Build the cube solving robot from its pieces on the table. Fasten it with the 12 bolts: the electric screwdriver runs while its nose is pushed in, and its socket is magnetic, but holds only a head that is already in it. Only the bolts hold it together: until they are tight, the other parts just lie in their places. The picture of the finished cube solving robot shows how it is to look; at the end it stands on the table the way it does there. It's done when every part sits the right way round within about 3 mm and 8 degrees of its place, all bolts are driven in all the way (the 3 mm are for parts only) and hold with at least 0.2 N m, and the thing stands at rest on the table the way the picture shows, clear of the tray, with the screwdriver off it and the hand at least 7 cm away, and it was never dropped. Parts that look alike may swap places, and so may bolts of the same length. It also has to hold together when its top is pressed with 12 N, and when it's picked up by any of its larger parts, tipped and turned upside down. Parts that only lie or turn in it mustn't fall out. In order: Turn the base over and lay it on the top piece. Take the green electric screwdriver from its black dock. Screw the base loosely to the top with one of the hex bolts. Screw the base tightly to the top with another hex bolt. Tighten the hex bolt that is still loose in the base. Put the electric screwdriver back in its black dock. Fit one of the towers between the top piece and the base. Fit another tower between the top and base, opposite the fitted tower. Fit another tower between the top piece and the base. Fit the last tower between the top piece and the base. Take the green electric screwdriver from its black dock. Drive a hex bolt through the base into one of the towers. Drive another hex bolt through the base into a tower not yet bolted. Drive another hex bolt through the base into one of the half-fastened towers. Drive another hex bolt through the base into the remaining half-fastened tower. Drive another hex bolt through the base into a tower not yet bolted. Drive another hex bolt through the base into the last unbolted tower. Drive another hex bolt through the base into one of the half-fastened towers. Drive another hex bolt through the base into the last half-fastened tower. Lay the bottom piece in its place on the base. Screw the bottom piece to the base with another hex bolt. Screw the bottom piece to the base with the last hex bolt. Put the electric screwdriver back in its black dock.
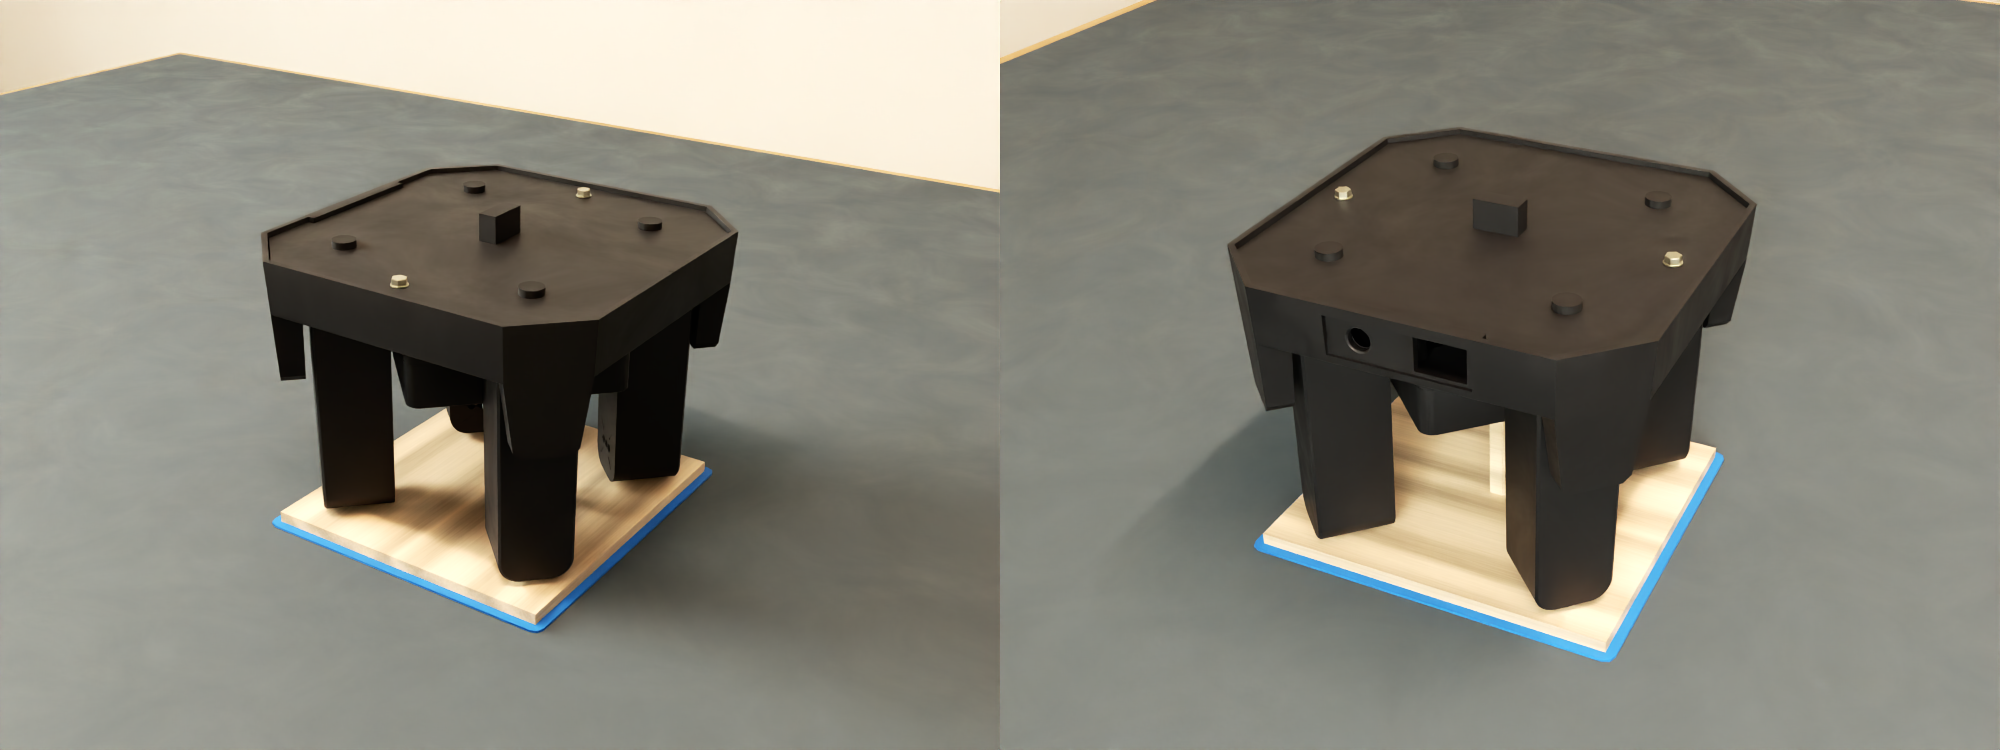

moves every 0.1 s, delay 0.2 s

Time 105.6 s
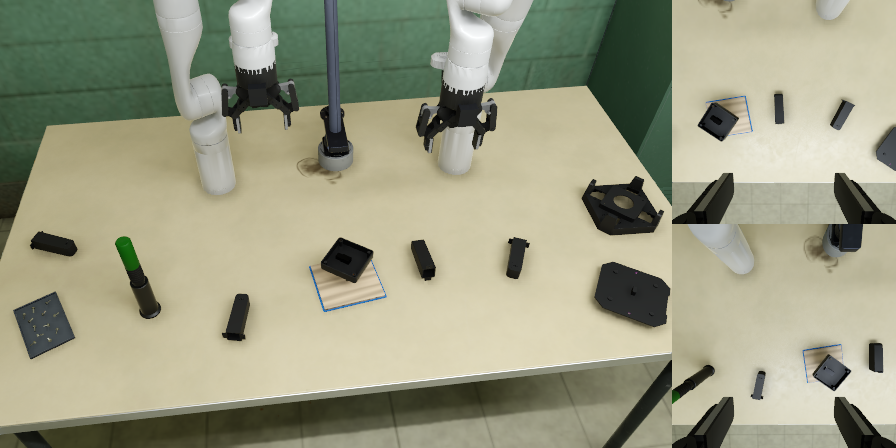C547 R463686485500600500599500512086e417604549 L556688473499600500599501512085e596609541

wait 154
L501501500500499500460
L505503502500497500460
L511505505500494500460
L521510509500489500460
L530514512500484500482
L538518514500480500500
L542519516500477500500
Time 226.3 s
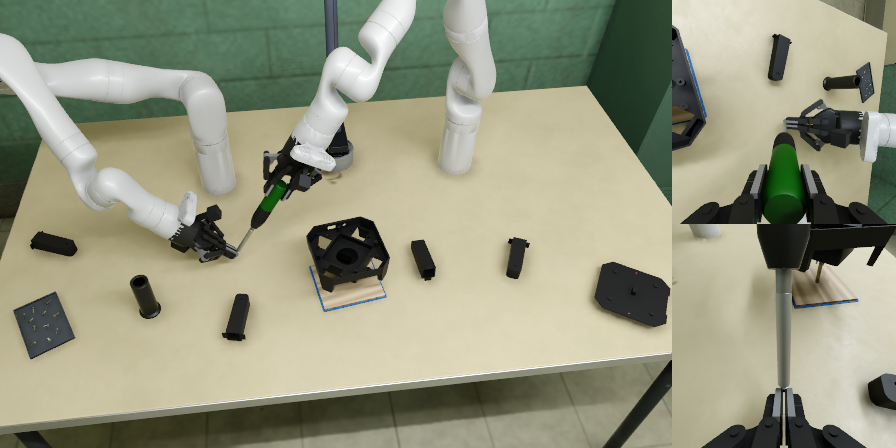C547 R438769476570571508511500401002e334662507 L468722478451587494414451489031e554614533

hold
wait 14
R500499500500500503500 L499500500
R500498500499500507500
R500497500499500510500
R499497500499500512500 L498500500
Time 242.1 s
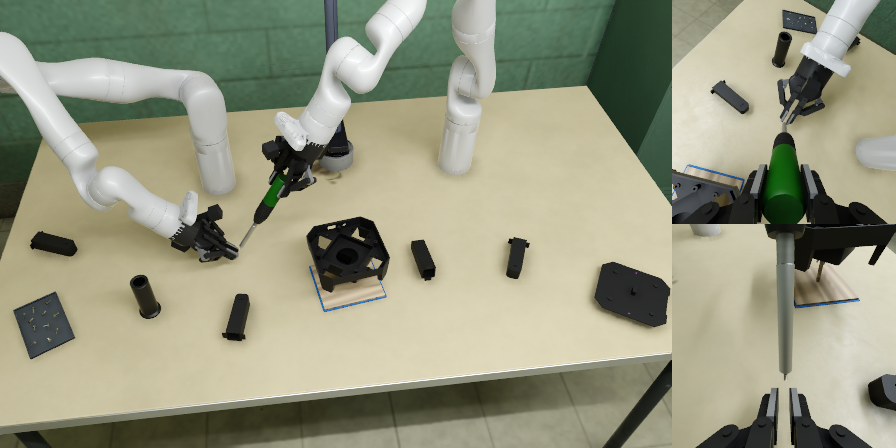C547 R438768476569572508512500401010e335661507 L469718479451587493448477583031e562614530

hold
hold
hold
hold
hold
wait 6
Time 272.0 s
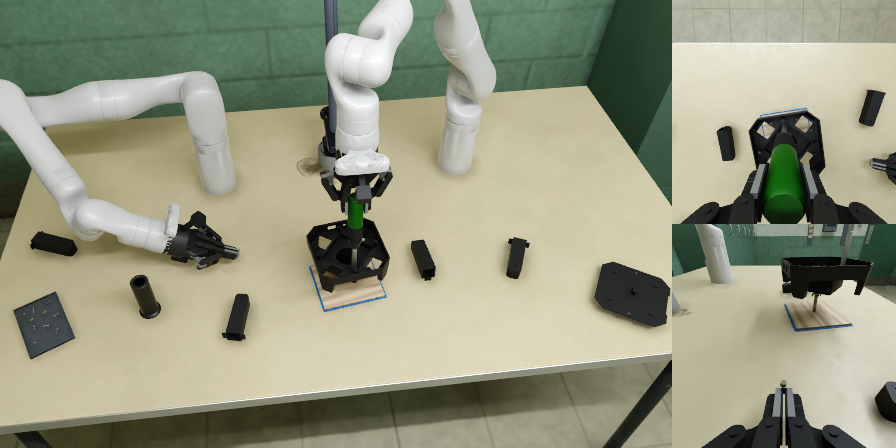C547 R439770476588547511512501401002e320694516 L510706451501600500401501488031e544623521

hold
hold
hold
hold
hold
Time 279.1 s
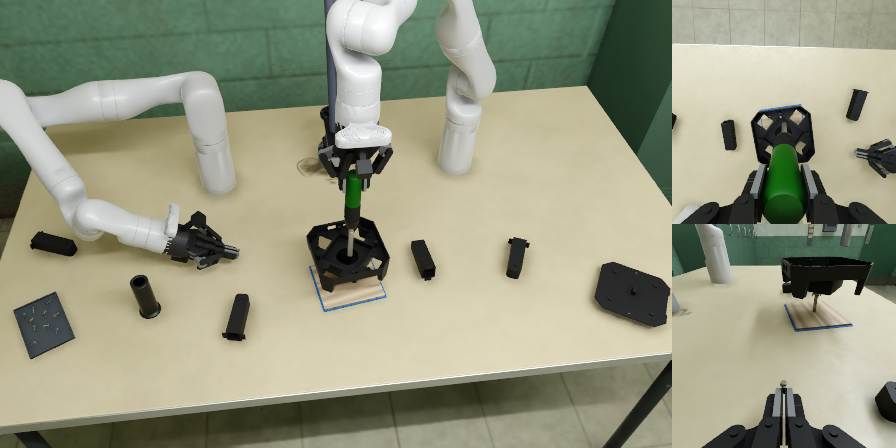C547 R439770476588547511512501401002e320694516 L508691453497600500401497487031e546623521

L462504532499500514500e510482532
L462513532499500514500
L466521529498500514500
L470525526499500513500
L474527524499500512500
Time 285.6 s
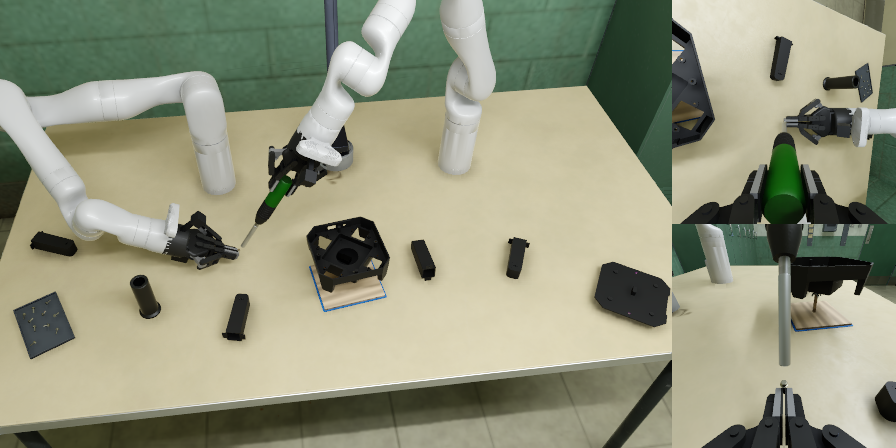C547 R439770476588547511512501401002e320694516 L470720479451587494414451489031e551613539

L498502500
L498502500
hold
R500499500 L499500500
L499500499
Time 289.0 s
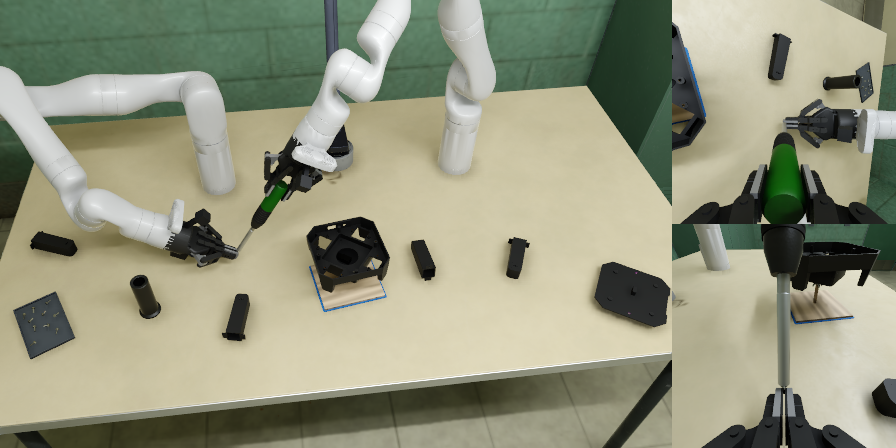C547 R438769476581557510512501401002e324682513 L468723479451587494414450489031e549614537

R498497499499500507500 L499499500496507500500
L499501501493512500500
L500501500490518499500
L499500500487523498500
L500501501486524498500
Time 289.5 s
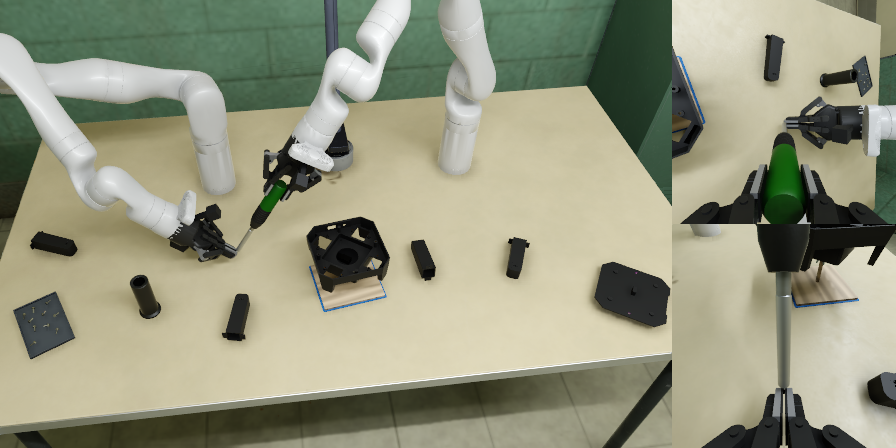C547 R438768476569572508512500401002e333663508 L468723479450587494413450500031e550614537

L500501501487524499500e502500497
R501499500500500500500 L500500500487524499500
L499500500486524498500
L499500501486524498500
L500501500488523499500
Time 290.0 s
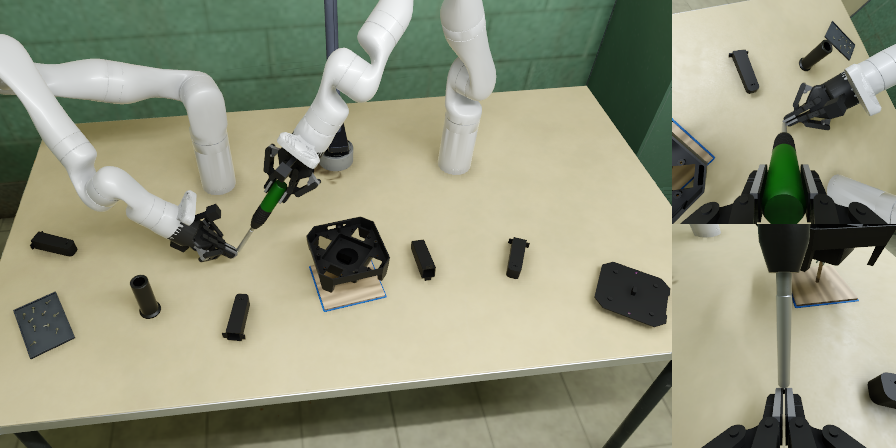C547 R438768476569572508512500401002e334663508 L468723479450587494423459548031e552614535

L500501500489520499500
L499501501492515499500
L499501501496507499500
R500499500
hold
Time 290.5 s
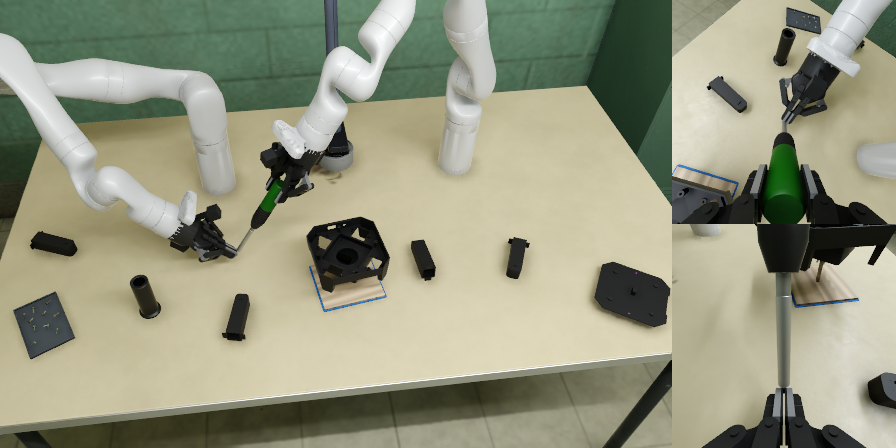C547 R438768476569572508512500401002e334662508 L467723479451587493447476581031e554614534

hold
hold
hold
hold
hold
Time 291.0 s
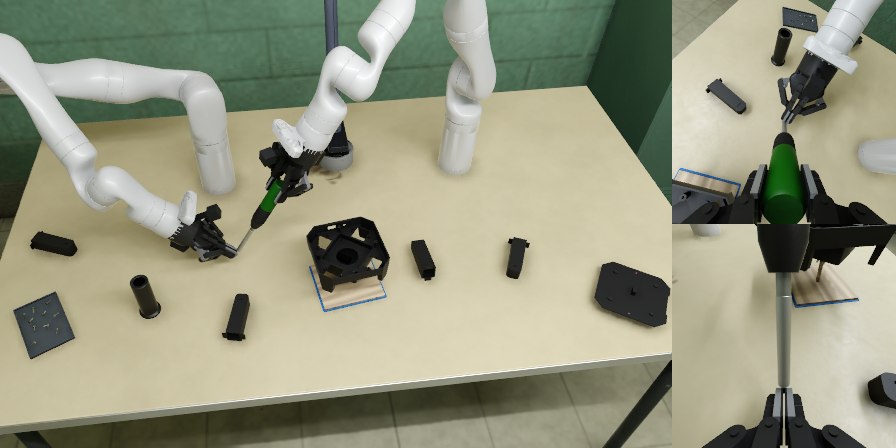C547 R438768476569572508512500401002e334662508 L467723479451587493448477582031e554614533

L500500500500501500500
hold
hold
hold
hold
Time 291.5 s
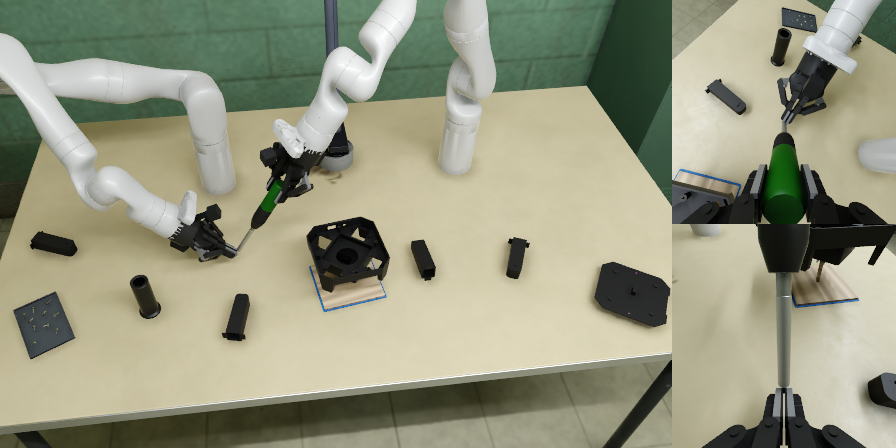C547 R438768476569572508512500401002e334662508 L468723479450586493449477583031e555614533

L499501500
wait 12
R501500500500500500514
R501500500500500500504 L500500500
L500499500
hold
hold
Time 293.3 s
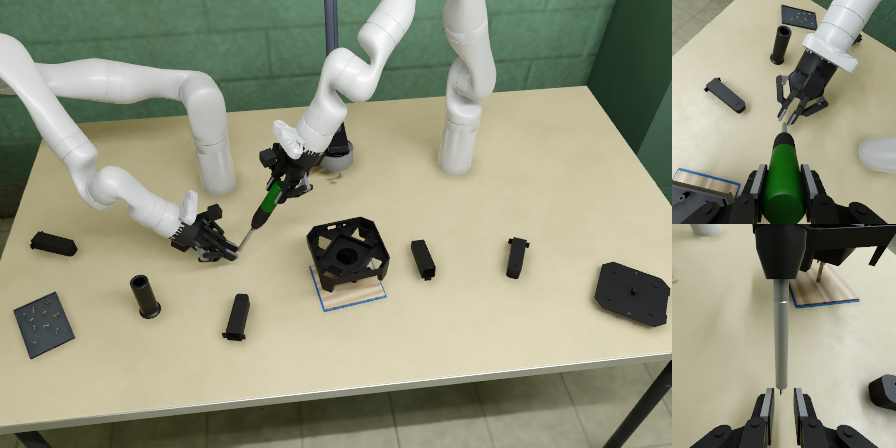C547 R438768476569572508512500401020e334662508 L468724479451587494449477583031e554615533

hold
hold
hold
hold
hold
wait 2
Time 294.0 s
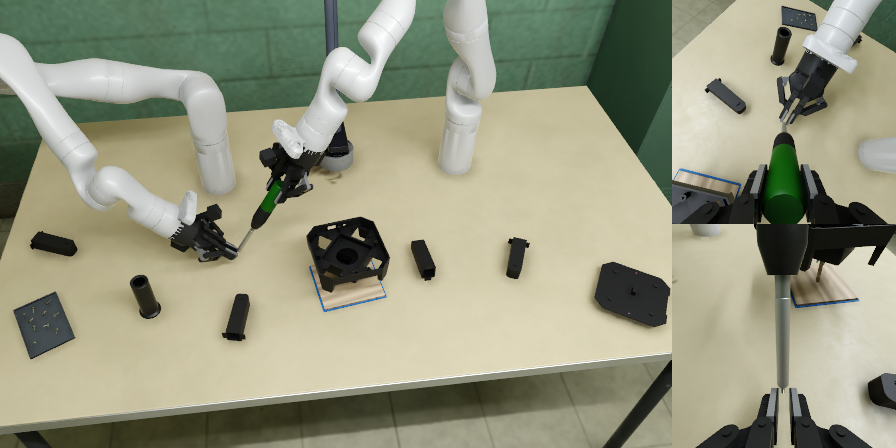C547 R438768476569572508512500401010e334662508 L468723479451587494449477583031e554614533

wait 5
L500498500
L501497500
L502496500
L503495500
L504493501
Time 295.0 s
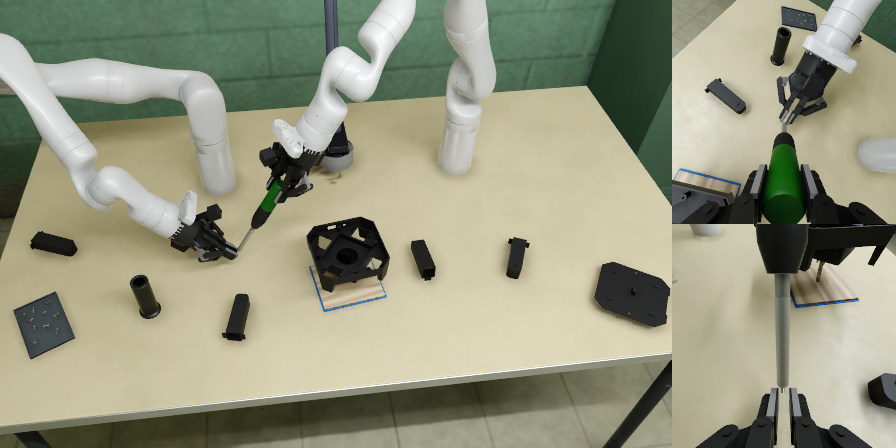C547 R438768476569572508512500401010e334662508 L468722479451587494449477583031e554614533

L505492501
L504493500
L503495500
L502496500
hold
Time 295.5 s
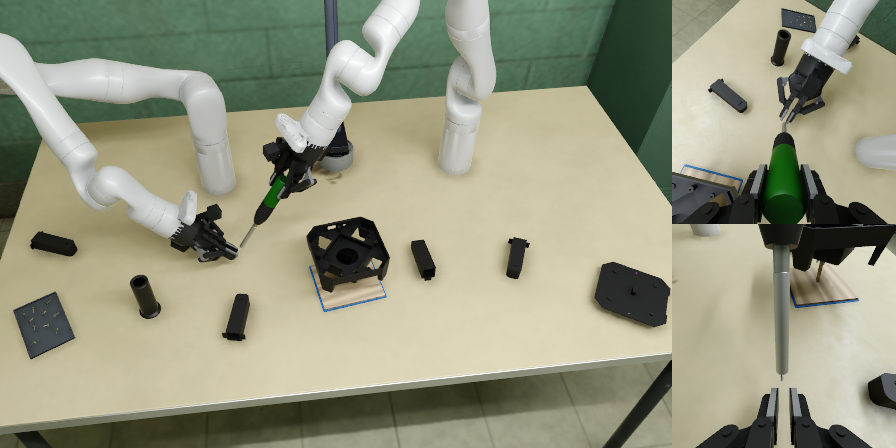C547 R438768476569572508512500401010e334662508 L470720479451587494449477583031e556613535

hold
hold
hold
hold
hold
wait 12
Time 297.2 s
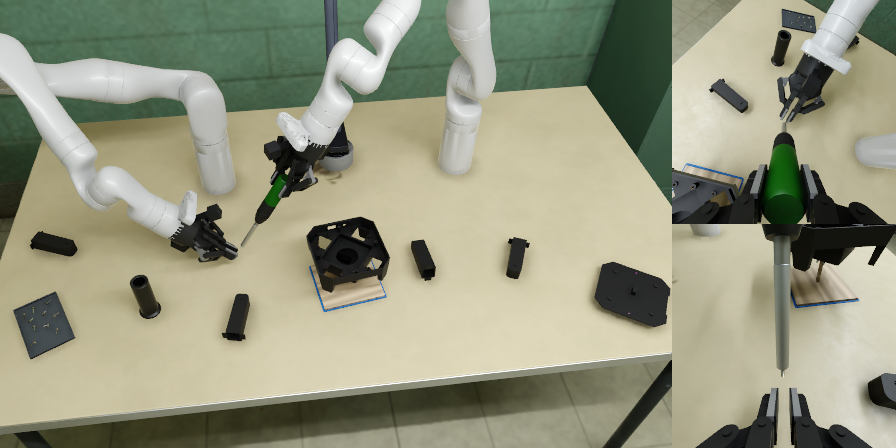C547 R438768476569572508512500401010e334662508 L470719479451587494449477583031e557613535

hold
hold
hold
hold
hold
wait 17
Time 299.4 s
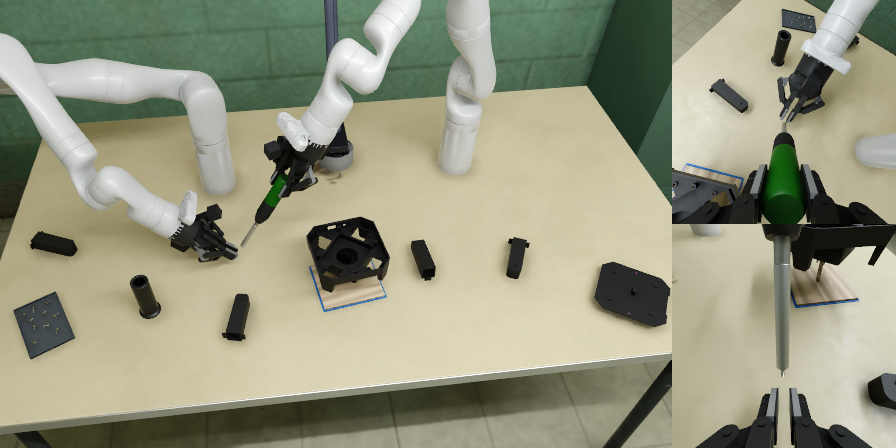C547 R438768476569572508512500401010e334662508 L470719479451587494449477583031e557613535

hold
hold
hold
hold
hold
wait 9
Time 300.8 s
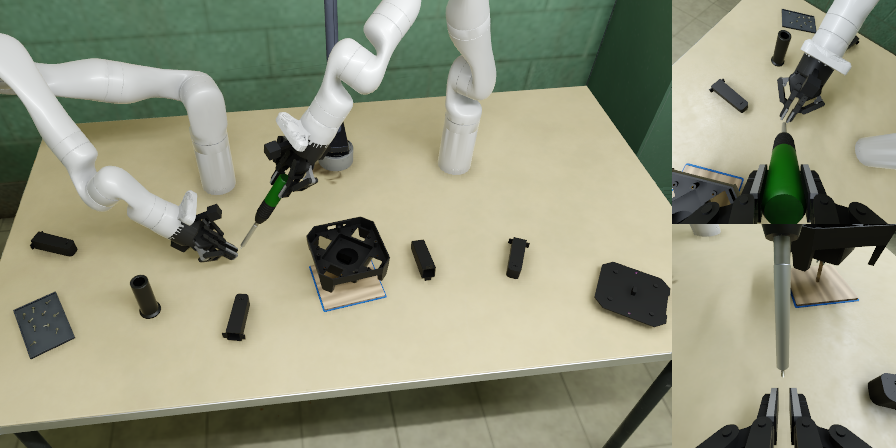C547 R438768476569572508512500401010e334662508 L470719479451587494449477583031e557613535

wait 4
L501496500
L504492500500499500500
L508482499501494498500
L512474499501490496500
L512471499501487494500e499494524
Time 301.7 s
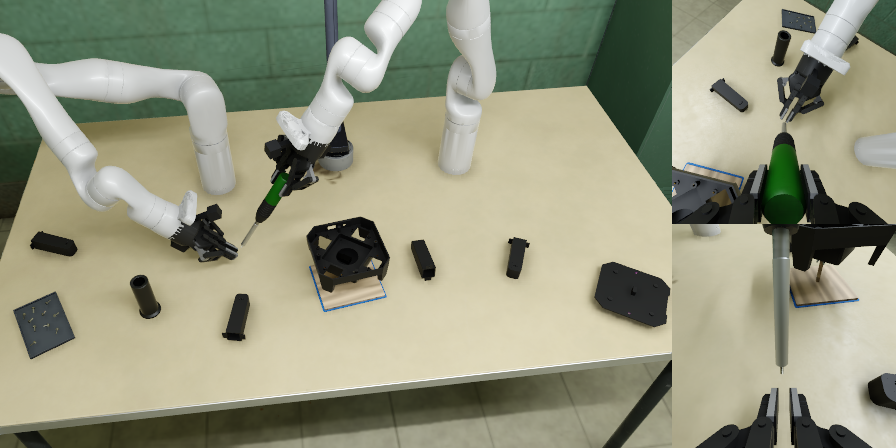C547 R438768476569572508512500401010e334662508 L471718479451587493448477582031e557612536

L513473498502484493500e492496524
L512475498503483492500
L514474497503482492500e487500518
L516474496504480491500e480503516
L517474495505478491500e477505511
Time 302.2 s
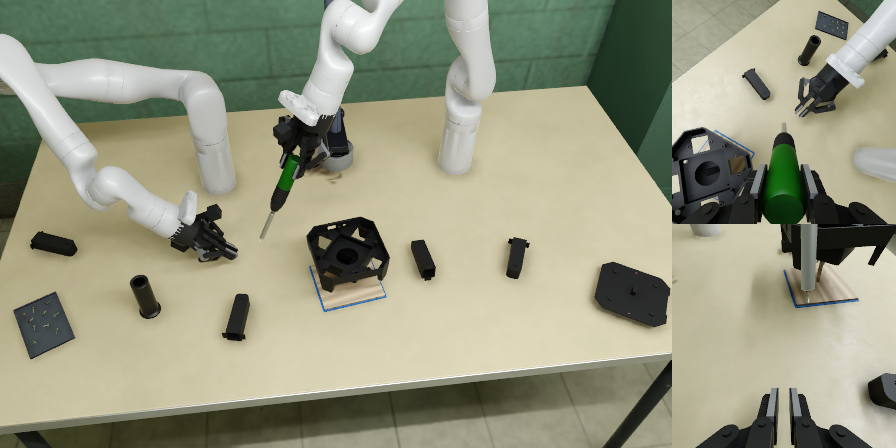C547 R438768476569572508512500401010e334662508 L478704479464592487427481566031e556610547

L519475495506476491500
L525477495508475490500
L529481494509474491500
L531489494510474492500
L530497495510476493500
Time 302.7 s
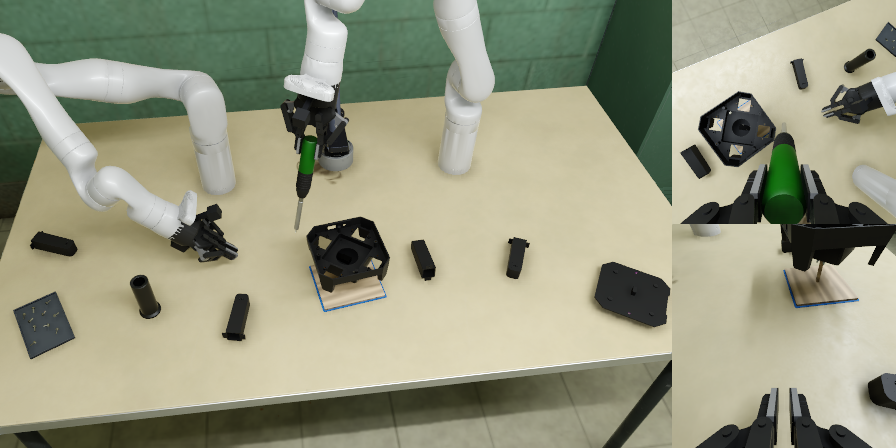C547 R438768476569572508512500401010e334662508 L488691477486598487405490529031e546612550

L524505496508481494500
L517510498505487496500
L509509500503493498500
L504505500
hold
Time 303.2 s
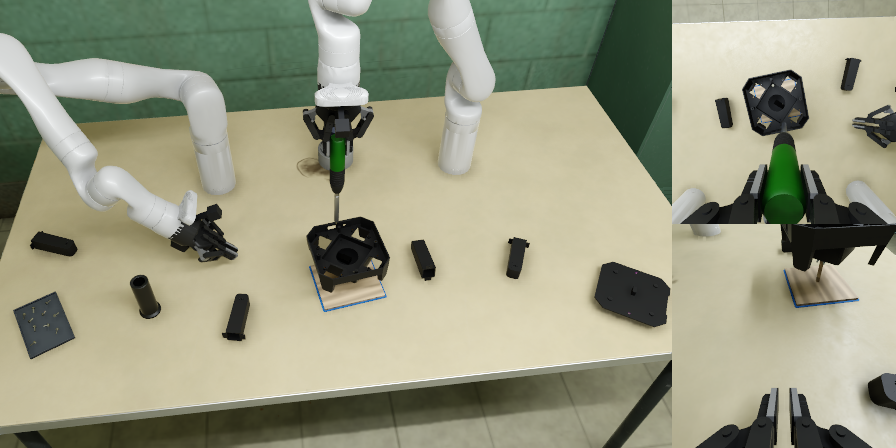C547 R438768476569572508512500401010e334662508 L502690475499600499400499490031e541616543

hold
hold
hold
hold
hold
hold
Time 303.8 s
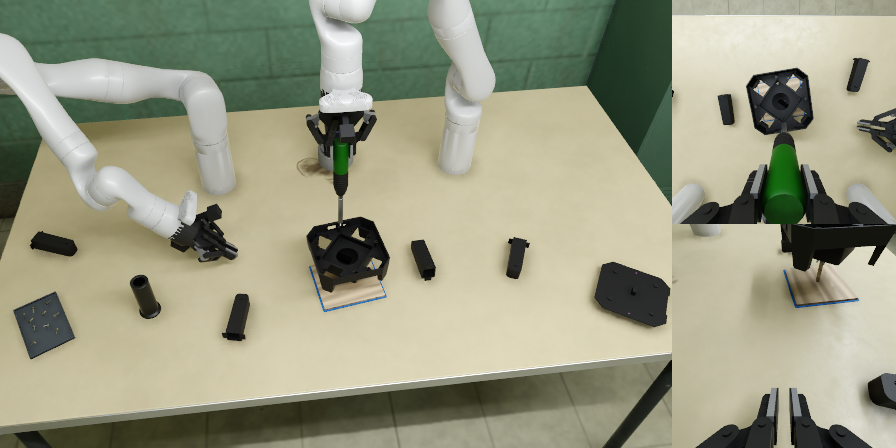C547 R438768476569572508512500401010e334662508 L503691475500600501401500488031e541616543

hold
hold
hold
hold
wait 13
L500501500
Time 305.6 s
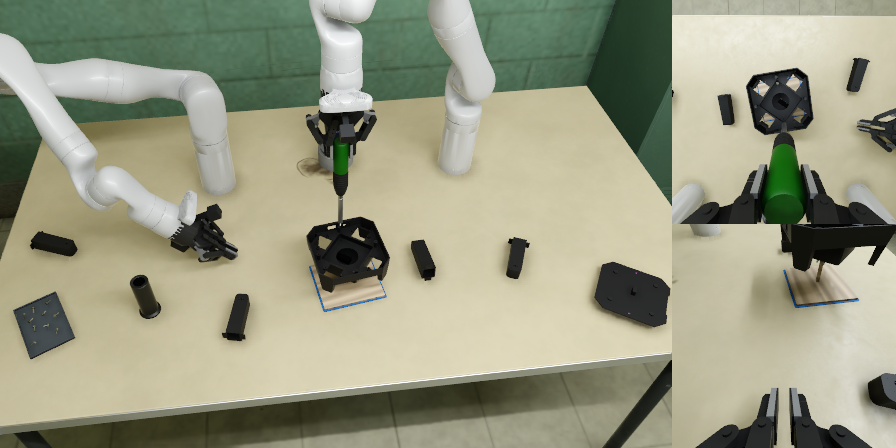C547 R438768476569572508512500401010e334662508 L503691475500600501401500488031e541616543

L500504501
L501509501
L502514500
L502517499
L501517500
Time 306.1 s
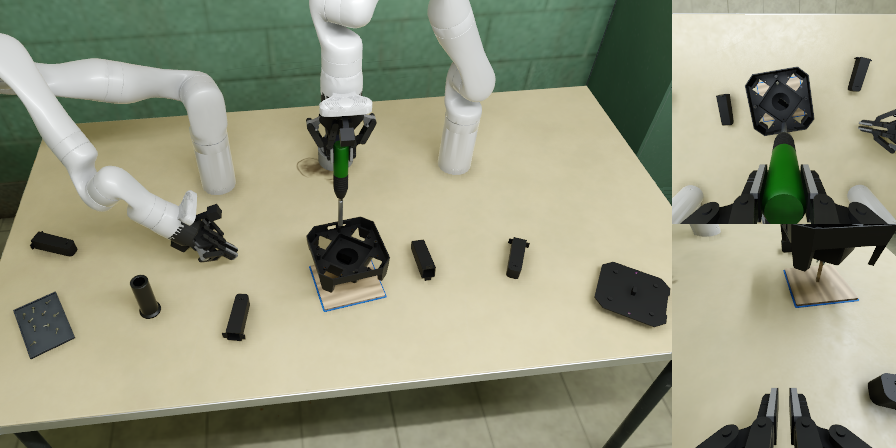C547 R438768476569572508512500401010e334662508 L503694475500600501401500488031e541616543

L500513500
L500508500
L500505500
L500504500
L500502501
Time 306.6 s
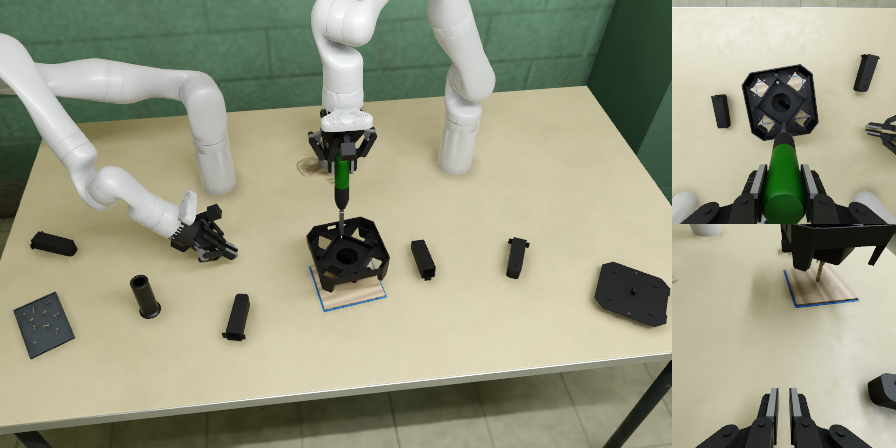C547 R438768476569572508512500401010e334662508 L503702475500600501401500488031e540616543

L500501501
L500500500
L500500500
hold
L500501500
hold
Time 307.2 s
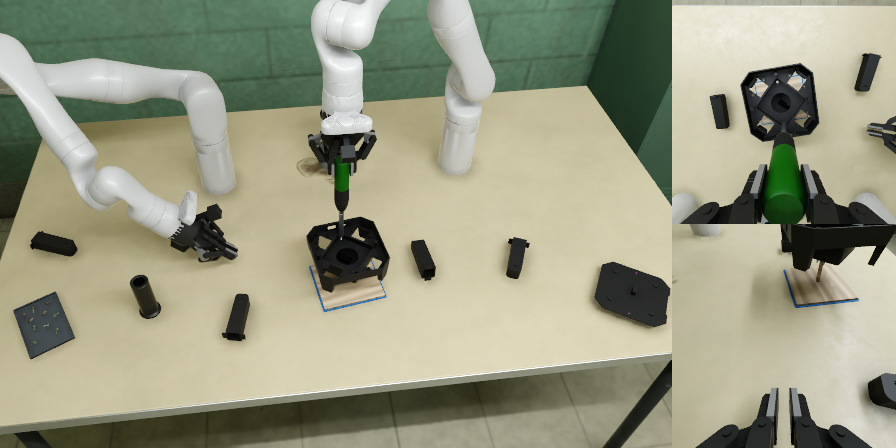C547 R438768476569572508512500401010e334662508 L503703475500600501401500488031e540616543

L500501500
hold
L499501500
hold
hold
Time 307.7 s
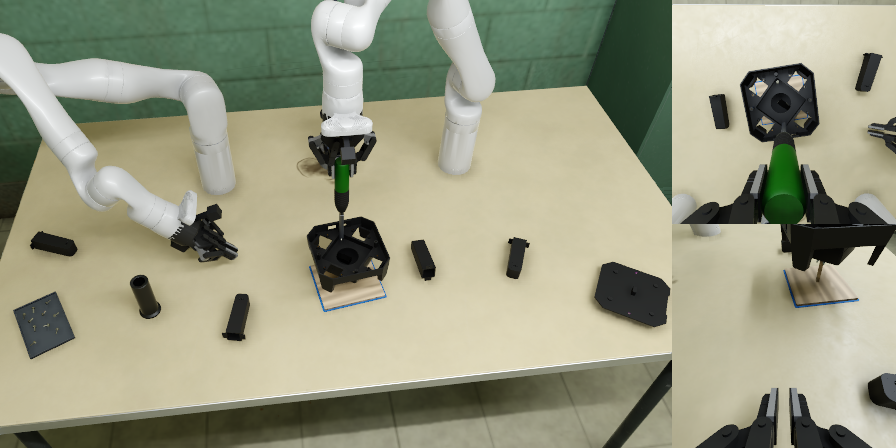C547 R438768476569572508512500401010e334662508 L503704475500600501401500488031e540616543

hold
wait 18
L501500500
L501501500
hold
L500500500
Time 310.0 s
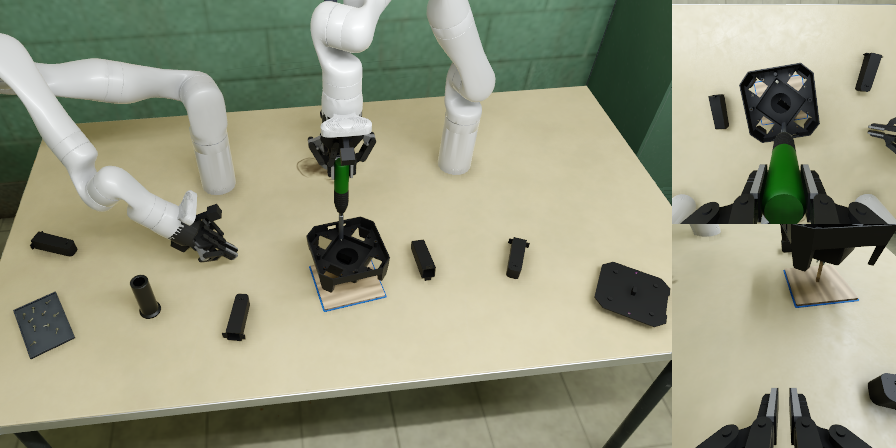C547 R438768476569572508512500401010e334662508 L503705475500600501401500488031e540616543

hold
L500501500
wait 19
L500502500
L500504501
L500505501
L500504501
L500504500
hold
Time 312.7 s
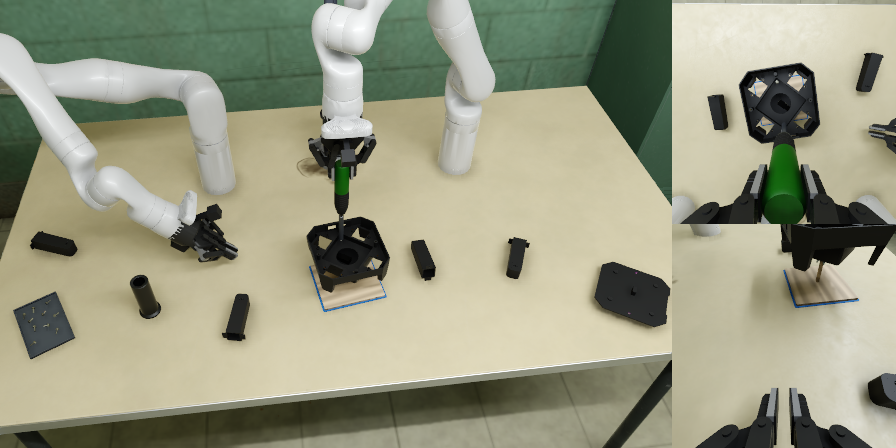C547 R438768476569572508512500401010e334662508 L503706475500600500401500488031e540616543

L500505500
L499505500
hold
hold
hold
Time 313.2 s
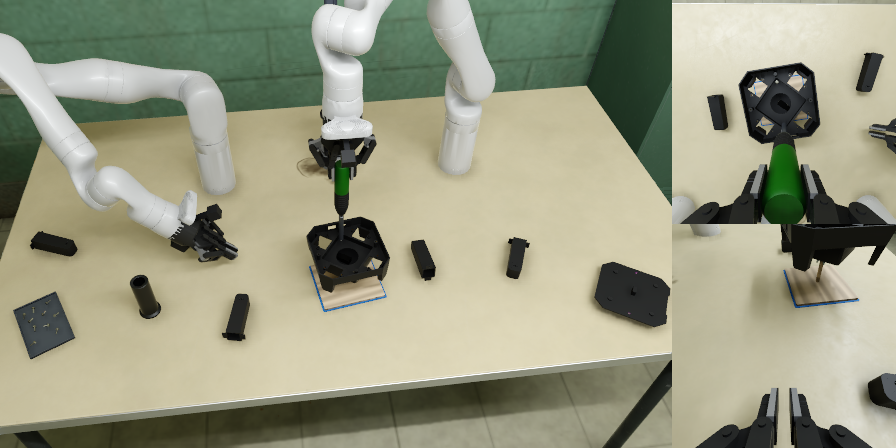C547 R438768476569572508512500401010e334662508 L503706475500600500401500488031e540616543

L500504500
hold
hold
hold
hold
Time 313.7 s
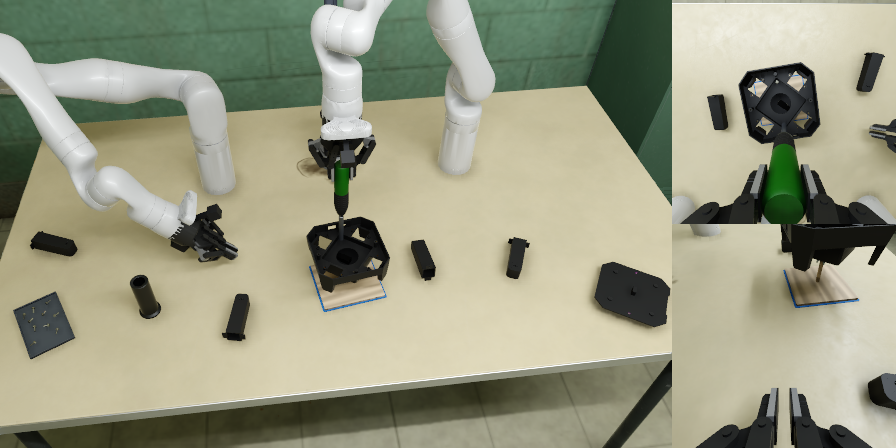C547 R438768476569572508512500401010e334662508 L503706475500600501401500488031e540617543

L500502500
L500501500
L500500500
L500500500
L500500500
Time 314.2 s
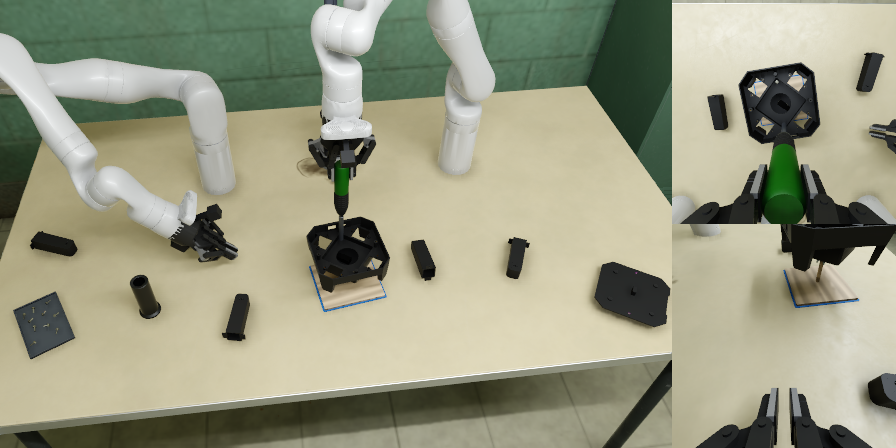C547 R438768476569572508512500401010e334662508 L503706475500600501401500488031e540617543

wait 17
L500501500
L500503500
L500504500
L500505500
L500505500
L500505500
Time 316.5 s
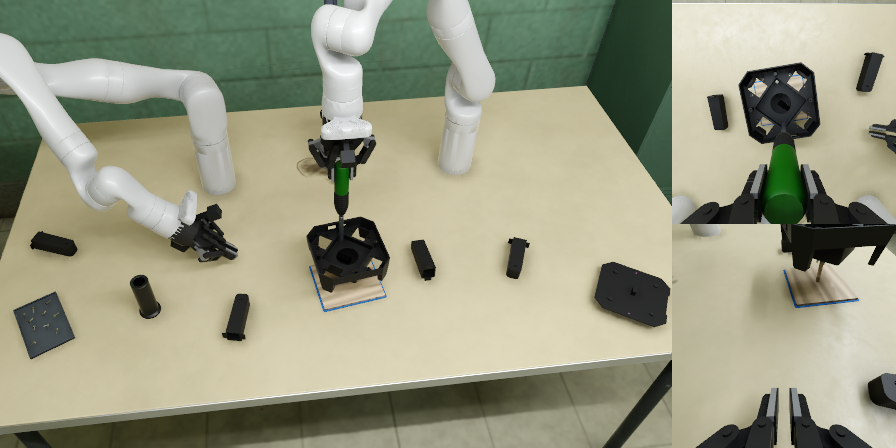C547 R438768476569572508512500401010e334662508 L503706475500600501401500488031e540617543

hold
hold
L500504501
hold
L500504500
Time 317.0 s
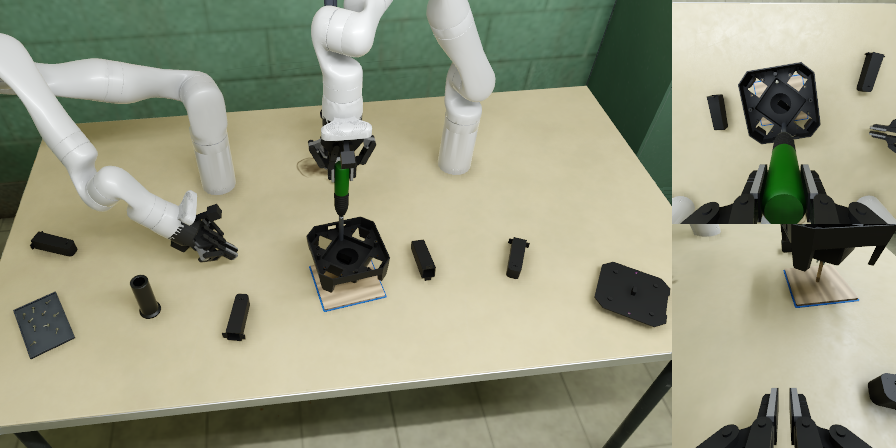C547 R438768476569572508512500401010e334662508 L503707475500600501401500488031e540617543

L500505500
hold
hold
hold
hold
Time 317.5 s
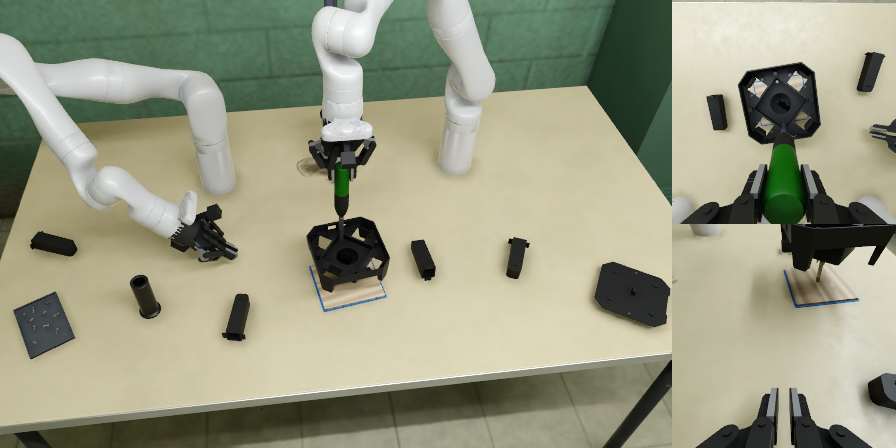C547 R438768476569572508512500401010e334662508 L503707475500600500401500488031e540617543

L500505500
hold
hold
hold
hold
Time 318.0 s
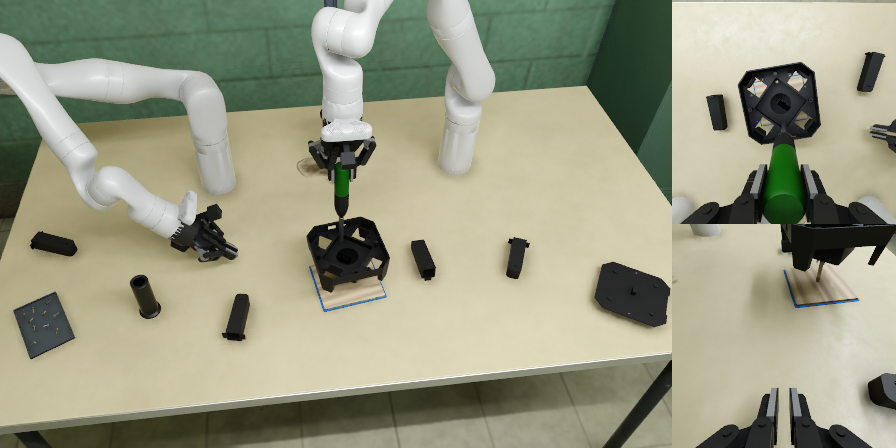C547 R438768476569572508512500401010e334662508 L503707475500600501401500488031e540617543

L500505500
L500504500
hold
L500503500
L500501500
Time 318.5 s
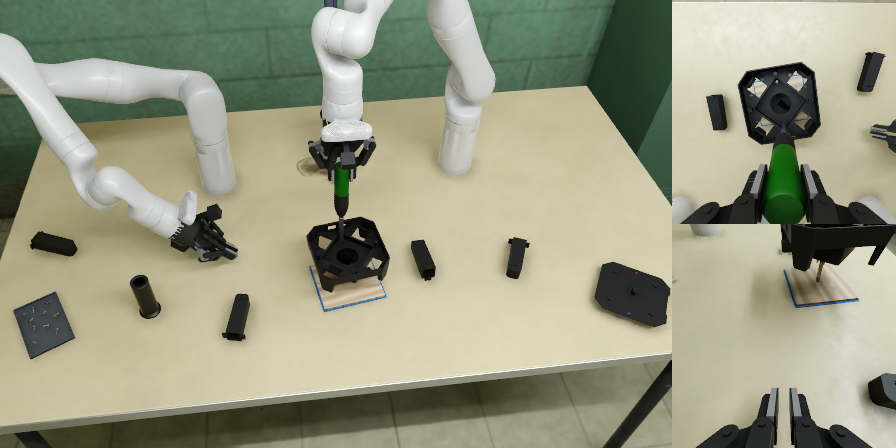C547 R438768476569572508512500401010e334662508 L503707475500600501401500488031e540617543

L500499500
L500499500
L500499500
hold
hold
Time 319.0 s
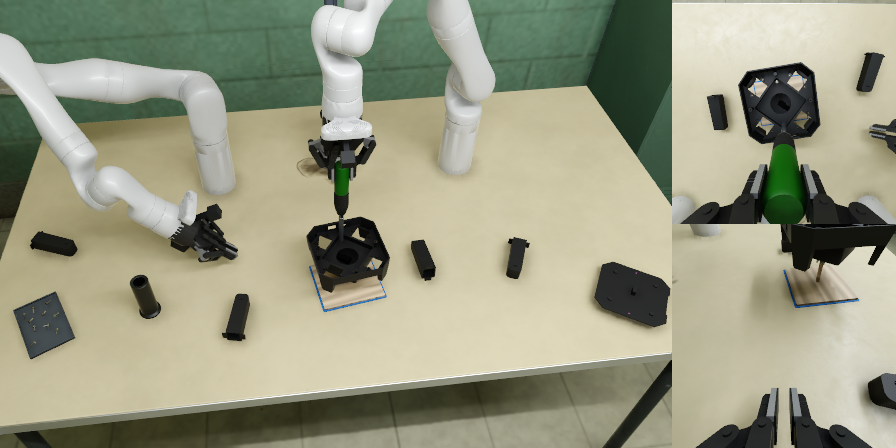C547 R438768476569572508512500401010e334662508 L503706475500600501401500488031e540617543

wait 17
L500500500500497500500
L500499500500495500500
L500499500500496500500
hold
L500498500
L500497500
